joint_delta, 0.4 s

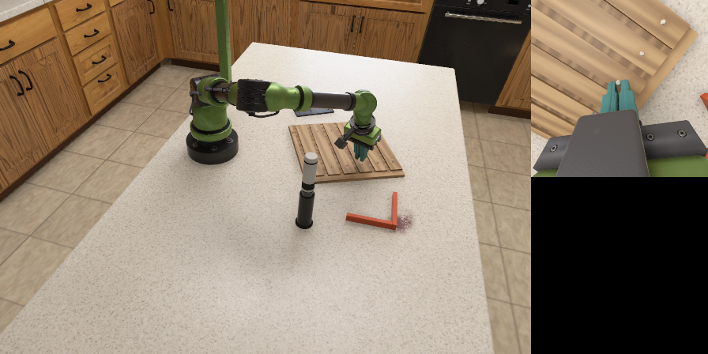R joints 48 65 75 96 -77 70 -48, 475 45 55, 11 26 -96, 92 -39 0, 6. Camera 465 -931 772, -22 72 -66, 95 30 1

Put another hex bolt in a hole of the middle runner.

R511520492501497468510494
